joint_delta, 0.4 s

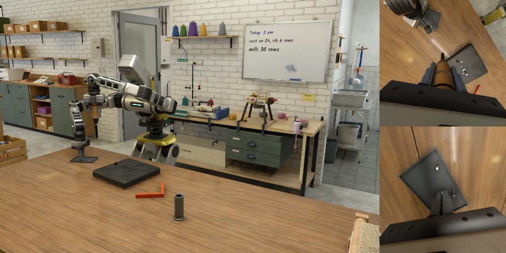R joints 83 45 -102 102 81 -75 143, 434 -189 15, 1 0 -100, 99 12 1, 3. L joints 112 8 -85 70 109 -104 99, 459 -1 317, 0 0 -100, -55 83 0, 35. Torso joints 338. Base. Camera 1606 1366 666, -82 -52 -24, -54 84 0

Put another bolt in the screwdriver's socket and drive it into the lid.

R518509517511523479495498 L501500501500500500501490 B500500500
